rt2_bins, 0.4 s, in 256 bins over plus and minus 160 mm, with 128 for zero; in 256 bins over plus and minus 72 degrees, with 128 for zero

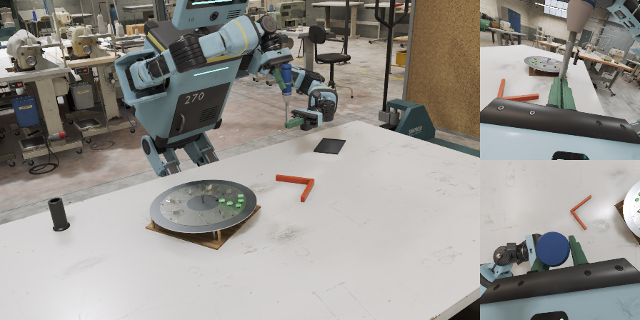R 520 49 300, 50 -1 -87, 0 -100 0, 34. L 519 58 155, -1 -100 -1, -100 1 0, 2. Base. Camera 1489 -1026 645, -69 60 -39, 67 74 -6

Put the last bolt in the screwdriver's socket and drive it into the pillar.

0 128 129 133 128 128 128 255 128 128 129 128 128 128 255 128 128 128
